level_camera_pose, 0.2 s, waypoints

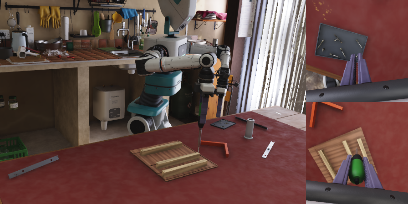R 238 478 1343, -1 100 0, 4 0 -100, 30. L 429 638 1878, -7 97 -23, -30 -24 -92, 6. Base. Camera 702, 2 29 96, 100 -5 0
R559619586499600500504500400030 L607660719493597477470476408006 B500500500

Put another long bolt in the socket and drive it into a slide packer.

R558621581499600500500500400000 L609660722496599487481486403008
